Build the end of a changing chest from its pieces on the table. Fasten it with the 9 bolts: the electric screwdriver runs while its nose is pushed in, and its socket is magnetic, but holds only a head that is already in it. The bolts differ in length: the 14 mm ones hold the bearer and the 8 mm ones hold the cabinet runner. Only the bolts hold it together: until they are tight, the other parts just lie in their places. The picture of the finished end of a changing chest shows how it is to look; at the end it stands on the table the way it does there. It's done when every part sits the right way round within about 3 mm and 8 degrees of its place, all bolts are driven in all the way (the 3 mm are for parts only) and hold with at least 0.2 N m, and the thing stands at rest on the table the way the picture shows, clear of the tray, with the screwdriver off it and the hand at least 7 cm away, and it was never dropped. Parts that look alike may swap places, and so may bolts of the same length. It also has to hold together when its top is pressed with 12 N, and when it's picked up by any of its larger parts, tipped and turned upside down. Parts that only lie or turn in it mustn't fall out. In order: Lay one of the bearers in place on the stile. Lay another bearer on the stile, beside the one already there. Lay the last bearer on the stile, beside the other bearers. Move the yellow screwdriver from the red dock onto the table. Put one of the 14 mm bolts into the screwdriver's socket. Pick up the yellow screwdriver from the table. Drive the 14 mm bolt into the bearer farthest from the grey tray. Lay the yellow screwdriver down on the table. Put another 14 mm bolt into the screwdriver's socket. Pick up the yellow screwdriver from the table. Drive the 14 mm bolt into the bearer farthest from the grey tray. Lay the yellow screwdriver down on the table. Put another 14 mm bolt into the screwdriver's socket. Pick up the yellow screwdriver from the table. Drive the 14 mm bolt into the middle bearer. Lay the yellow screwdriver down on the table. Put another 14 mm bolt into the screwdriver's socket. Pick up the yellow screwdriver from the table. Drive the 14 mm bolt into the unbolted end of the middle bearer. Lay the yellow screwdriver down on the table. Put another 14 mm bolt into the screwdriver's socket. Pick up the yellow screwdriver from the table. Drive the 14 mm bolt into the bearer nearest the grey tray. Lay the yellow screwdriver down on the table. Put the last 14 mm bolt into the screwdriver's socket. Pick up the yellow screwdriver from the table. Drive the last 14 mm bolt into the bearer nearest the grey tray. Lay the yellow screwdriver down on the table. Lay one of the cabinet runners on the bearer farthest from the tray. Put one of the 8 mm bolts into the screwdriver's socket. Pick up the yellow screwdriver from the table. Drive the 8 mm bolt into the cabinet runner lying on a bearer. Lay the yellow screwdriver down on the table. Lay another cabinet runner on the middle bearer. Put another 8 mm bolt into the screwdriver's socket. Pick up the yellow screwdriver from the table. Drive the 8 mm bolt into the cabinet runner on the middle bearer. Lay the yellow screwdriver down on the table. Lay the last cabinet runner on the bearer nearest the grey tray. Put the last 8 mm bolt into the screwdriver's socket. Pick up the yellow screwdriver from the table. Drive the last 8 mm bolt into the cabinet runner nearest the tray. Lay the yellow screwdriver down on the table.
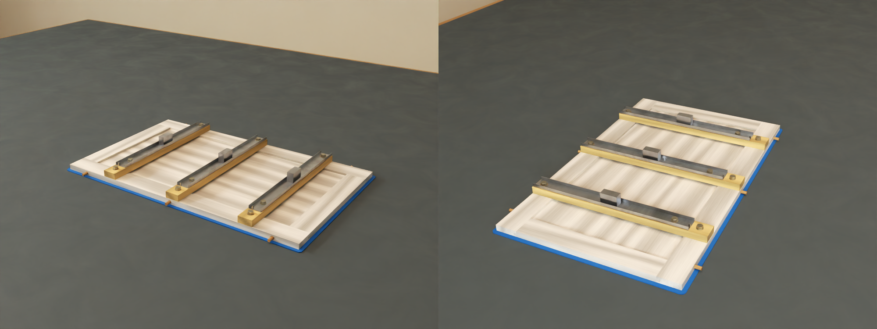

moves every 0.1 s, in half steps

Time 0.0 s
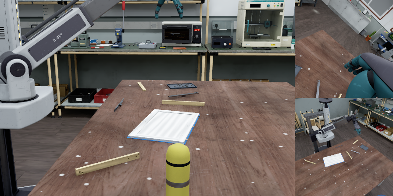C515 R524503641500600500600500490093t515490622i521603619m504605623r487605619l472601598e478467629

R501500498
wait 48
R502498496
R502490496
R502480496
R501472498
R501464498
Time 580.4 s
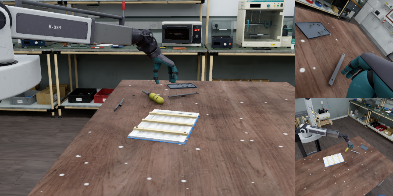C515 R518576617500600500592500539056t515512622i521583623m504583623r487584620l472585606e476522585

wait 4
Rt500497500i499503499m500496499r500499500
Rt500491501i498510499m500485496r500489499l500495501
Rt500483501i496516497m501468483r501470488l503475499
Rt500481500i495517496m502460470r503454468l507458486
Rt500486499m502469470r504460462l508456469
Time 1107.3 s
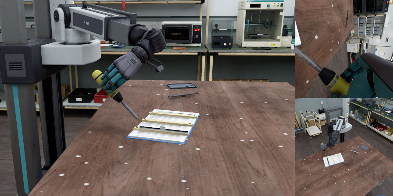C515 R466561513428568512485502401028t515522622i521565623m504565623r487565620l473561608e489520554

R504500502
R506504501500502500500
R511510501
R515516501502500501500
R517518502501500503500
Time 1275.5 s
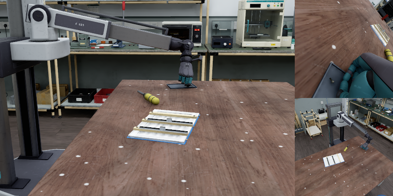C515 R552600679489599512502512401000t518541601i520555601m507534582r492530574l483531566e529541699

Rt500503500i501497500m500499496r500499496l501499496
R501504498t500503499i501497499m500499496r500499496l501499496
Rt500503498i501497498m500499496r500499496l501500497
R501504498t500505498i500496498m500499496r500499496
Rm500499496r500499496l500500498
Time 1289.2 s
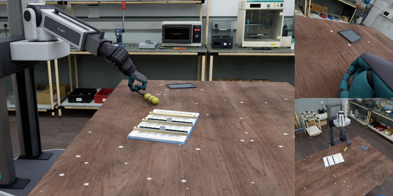C515 R485597641492598520589498545000t519543603i520553602m507533576r492529569l483531562e447541628

R503502499507500481500
R503500499507500481500
R501500498509500482500
R499500497510500480500
R500502496510500480500
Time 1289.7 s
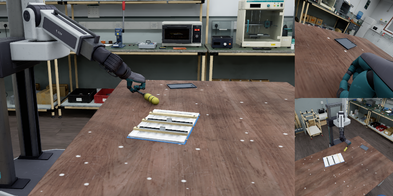C515 R486597641508596527588480544000t519543603i520553603m507533576r492529569l483531562e440546625

R499502497510500480500t499503498i501497498
R501504498509500482500
R501504498509500482500
R503504499507500481500
R503502499507500481500
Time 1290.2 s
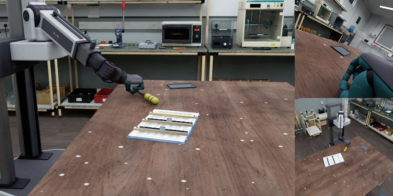C515 R486597641526590535582460541000t519543604i520553602m507533576r492529569l483531562e435553623

R501500498510500480500
R499500497509500482500
Ri500498499
R500502500
Rt500504497i500497498r500500498l501500500
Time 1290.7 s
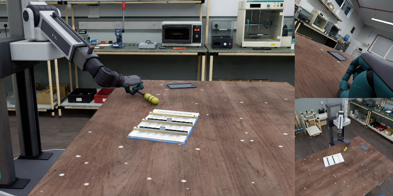C515 R486597641537584540576448539000t519542604i520553602m507533576r492529569l483531562e433557622

R503502499t500505497m500500498r500500497l501500499
Rt500506496i500496498m500499497r500500496l501500498
Ri501496498m500499496r500500496l501500497
Rm500499496r500500496
Rr500500496l501500498
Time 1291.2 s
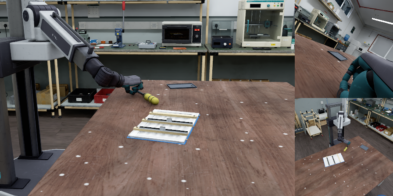C515 R486597641536584540576449539000t519542604i520553602m507532572r492529566l483531559e433557621

Rm500500498
R502502501t500505497i500497499
R500502504t500504497i500498499
R498502508t500503498i500499500m500500501r499500499l500500501
R497500510m500500502r499500501l501500502
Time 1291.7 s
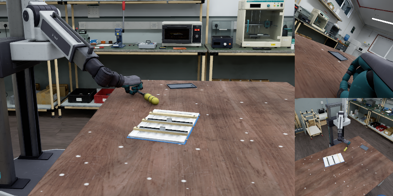C515 R486597642536584540576449539000t518542604i520553602m507532571r492529564l483531557e432557622

R496500512t500502498i499500500m500500504r499501502l501500504
R496500512m500501504r500501503
R498500508m500501504r500501503l501501504
Rm500501504r500500502l500501504
R500500500t500501499i500499500r500500502
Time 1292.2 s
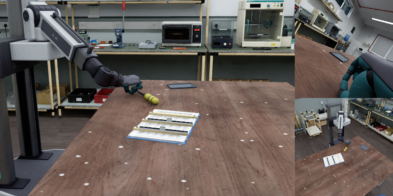C515 R485597644536584540576449539000t518543603i520554603m507533575r492530568l483531561e431557624

Rm500501503l500500503
Rr500500501
Rm499500502
hold
Rr499500500l501501502
R502496501t501503498i501498498m500500499r500500499l501500500
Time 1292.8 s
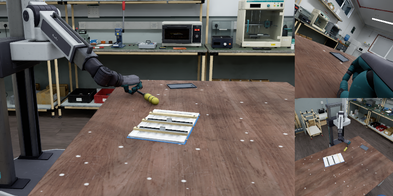C515 R485597644536584540576449539000t518542603i520554603m506534580r492530571l483531564e431557624

R502488501m500500497r500500497l501500498
R503480499m500499496r500499496l501500497
R503472499498500504500i500498499m500499496r500499496l501500497
R504476497497500510500m501499496r500500496l501500498
R505484494495500515500l501500498
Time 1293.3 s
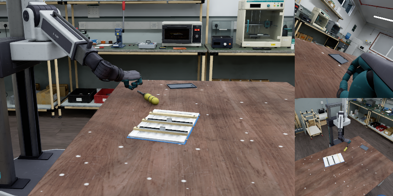C515 R485591644534586539578452540000t519543603i520553602m507533575r492529568l483531561e432551625

R506492492493500519500r500500497
R506496492490500520500m500500499
R506500492489500521500
R506498492491502522500
R506500492491502522500
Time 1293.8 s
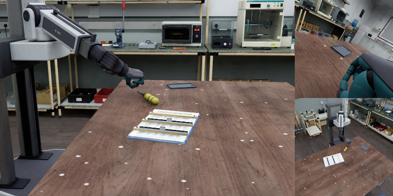C515 R486591641515594531586472542000t519543603i520553602m507533573r492529566l483531559e437543625

R507500490489500521500
R507500490489500521500
R506498492491500522500
R506500492491500522500
R508500493489500521500
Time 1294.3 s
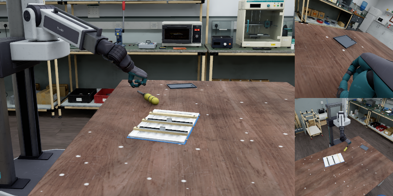C515 R486591639496597522590494544000t519543603i520553602m507533573r492529566l483531559e445537626

R507500495489500521500
R506498492491500522500
R506500492491500522500
R506502492491500522500
R508500493489500521500
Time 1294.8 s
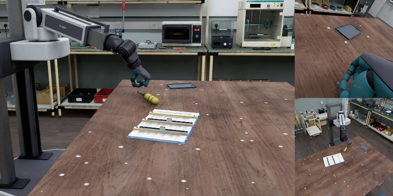C515 R487591636476596513589516543000t519543603i520553602m507533573r492529566l483531559e455533627

R508500493489500521500t500504497
R506502492491500522500
R506502492491500522500
R509500491490500520500
R507500490490500520500
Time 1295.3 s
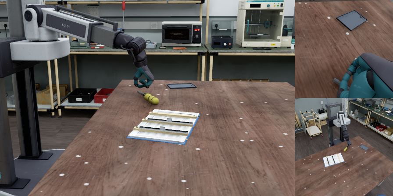C515 R488591634458591505584537541000t519543603i520553602m507533573r492529566l483531559e465530628

R505502494493498519500
R504502497495498513500
R504500497496500507500
hold
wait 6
R499500502
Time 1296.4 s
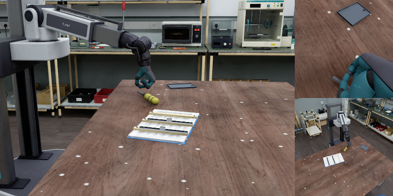C515 R488591633450587502580545540000t519543603i520553602m507533573r492529566l483531559e471530629

R497502505498500504500
R495504511497500510500
R494504517495500515500
R493504519492500516500
R492506521491500518500
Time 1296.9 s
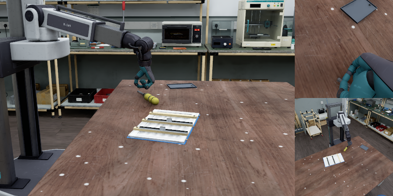C515 R487591636444583499576552538000t519543603i520553602m507533573r492529566l483531559e473531634

R491506522493500519500
R489508521494500517500
R491510518494500512500
R495514515496500507500
R498518508
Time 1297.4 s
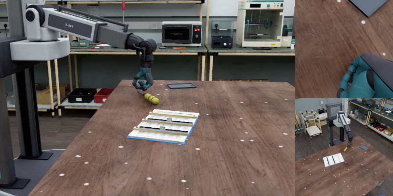C515 R483594641433574494568565534000t519543603i520553602m507533573r492529566l483531559e477533640

R501516503
R501512498
R502508496
R503504495
hold
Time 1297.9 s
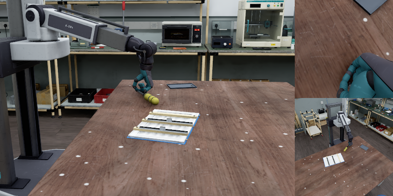C515 R483596641433574494568565534000t519543603i520553602m507533573r492529566l483531559e477536640

hold
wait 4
R503498499t501506496i501497499m500500498r499500498
R504498497501498503500l500500499
R503500495i500497498m500500498r499500497
Ri500496498m500500498
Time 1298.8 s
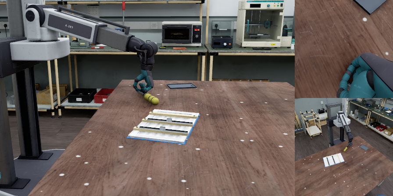C515 R484596640432573493567566535000t519543603i520553602m507533571r492529564l482531558e478536640

R502500496r500500498l501500499
Ri501497498
R501498498
R501498498501500498500
R501500498504500493500
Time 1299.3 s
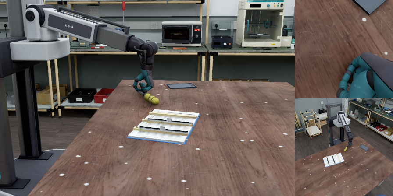C515 R484596640433574494568565535000t520543603i520553602m507533570r492529563l483531557e478535639

R501502498505500485500
R499502497507502481500
R499502497510502480500
R501500498510500480500
R503498499507500481500
